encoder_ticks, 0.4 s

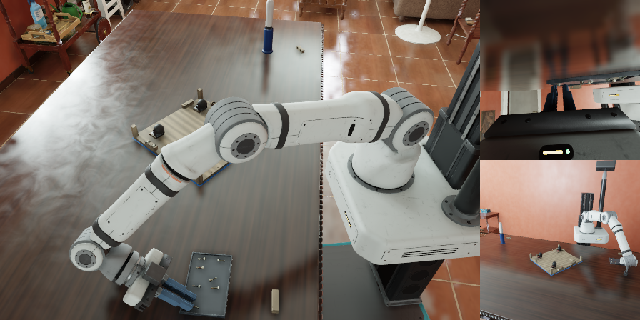R joints -16 73 58 32 101 28, 554 262 23, -80 32 -50, -37 -93 0, 10. Torso joints 455. Base. Camera 486 645 776, -7 -73 -68, -99 10 0
1868,2877,2703,2415,3201,2367,10,455,0,0,2048

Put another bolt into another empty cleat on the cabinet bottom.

1870,2874,2710,2414,3198,2364,10,455,0,0,2048
